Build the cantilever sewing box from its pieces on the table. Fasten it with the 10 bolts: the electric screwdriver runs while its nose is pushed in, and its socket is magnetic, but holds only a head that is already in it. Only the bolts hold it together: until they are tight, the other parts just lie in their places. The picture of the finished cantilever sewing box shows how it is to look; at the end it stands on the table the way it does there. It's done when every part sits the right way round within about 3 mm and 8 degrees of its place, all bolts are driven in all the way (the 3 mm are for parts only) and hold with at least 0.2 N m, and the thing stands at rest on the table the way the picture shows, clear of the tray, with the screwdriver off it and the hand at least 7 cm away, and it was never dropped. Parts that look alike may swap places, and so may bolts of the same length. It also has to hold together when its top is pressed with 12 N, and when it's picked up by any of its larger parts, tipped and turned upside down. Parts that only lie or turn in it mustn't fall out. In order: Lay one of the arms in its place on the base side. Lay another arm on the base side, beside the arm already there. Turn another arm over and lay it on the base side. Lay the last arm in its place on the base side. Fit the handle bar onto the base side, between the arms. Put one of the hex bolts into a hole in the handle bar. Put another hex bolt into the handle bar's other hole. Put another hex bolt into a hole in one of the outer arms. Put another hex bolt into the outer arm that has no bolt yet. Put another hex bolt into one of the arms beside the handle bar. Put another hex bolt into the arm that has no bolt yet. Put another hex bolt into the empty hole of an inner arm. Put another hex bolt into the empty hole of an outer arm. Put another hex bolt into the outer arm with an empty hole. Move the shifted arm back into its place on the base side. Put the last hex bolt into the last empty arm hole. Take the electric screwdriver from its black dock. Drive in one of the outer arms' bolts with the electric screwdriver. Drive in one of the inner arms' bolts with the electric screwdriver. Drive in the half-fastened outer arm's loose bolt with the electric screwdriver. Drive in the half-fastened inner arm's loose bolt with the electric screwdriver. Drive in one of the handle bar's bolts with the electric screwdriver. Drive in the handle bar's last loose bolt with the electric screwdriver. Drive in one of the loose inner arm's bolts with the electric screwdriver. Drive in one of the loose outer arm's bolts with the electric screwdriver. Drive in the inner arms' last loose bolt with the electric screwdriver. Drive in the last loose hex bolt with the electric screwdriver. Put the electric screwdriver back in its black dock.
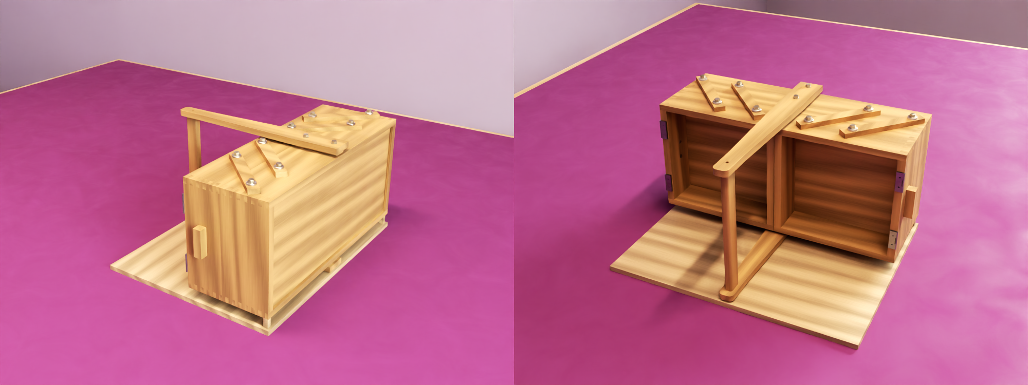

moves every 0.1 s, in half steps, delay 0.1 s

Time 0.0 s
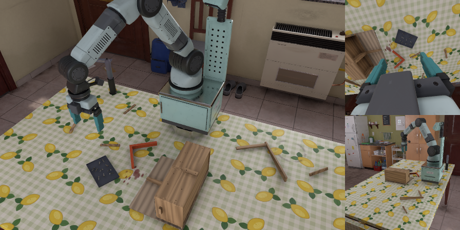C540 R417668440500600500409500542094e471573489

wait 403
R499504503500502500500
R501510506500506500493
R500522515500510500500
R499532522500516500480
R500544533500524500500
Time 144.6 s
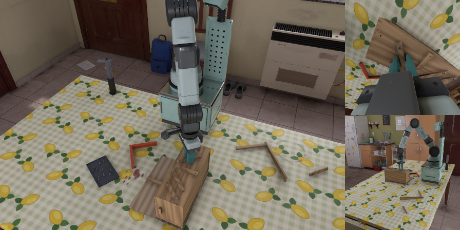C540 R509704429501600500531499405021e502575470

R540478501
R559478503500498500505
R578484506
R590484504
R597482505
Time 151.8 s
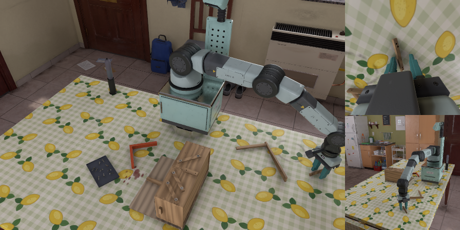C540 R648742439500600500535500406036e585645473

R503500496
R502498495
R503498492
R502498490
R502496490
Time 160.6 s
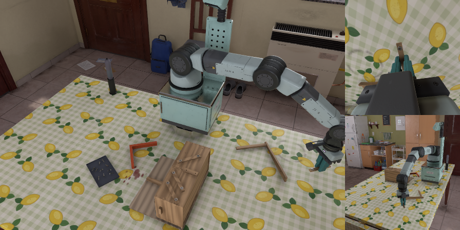C540 R646731438501600500522500402012e583633473

R443422500501536502500
R442426503501538502500
R442430503501538502500e467416520
R441434501501538502500
R445442499500536500500
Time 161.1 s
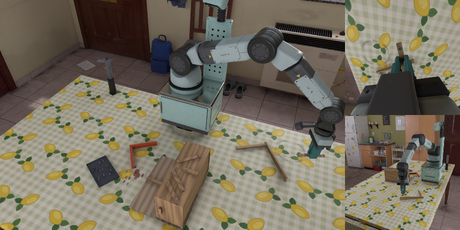C540 R631711439500600500488500401012e574607475

R445446499500536500500
R443454500501538502500
R443462500501538502500
R443468500500538500500
R444476504500536500500
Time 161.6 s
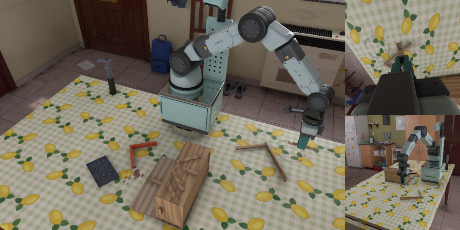C540 R616698439500600500455500410012e565591480

R442484503500538500500
R443490500500538500500
R445494499503536501500
R446498503501536502500
R444500504500538500500
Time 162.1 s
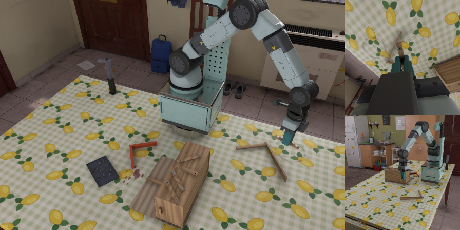C540 R601693439500600500428500430012e557582484

R444500502500538500500
R443502500500538500500
R443502500500536500500
R445500499500536500500
R445498499501536502500
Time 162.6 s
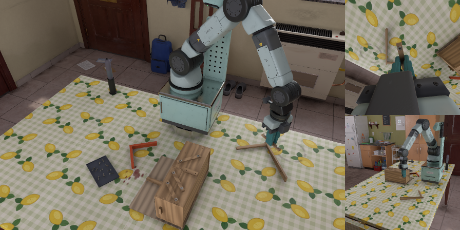C540 R586694440500600500409500459012e552577486

R443500500501538502500
R443500500500538500500
R445500499500536500500e486488509
R445498499500536500500
R444498502500538500500
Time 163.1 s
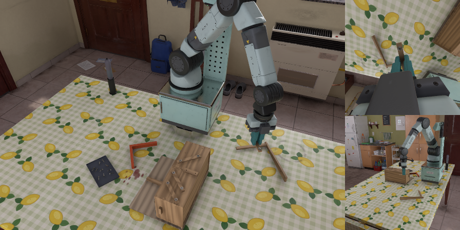C540 R572694439500600500400500492012e547574487

R444500504500538500500
R444502504501538502500
R444504502501538502500
R445506501500536500500
R444506502500536500500
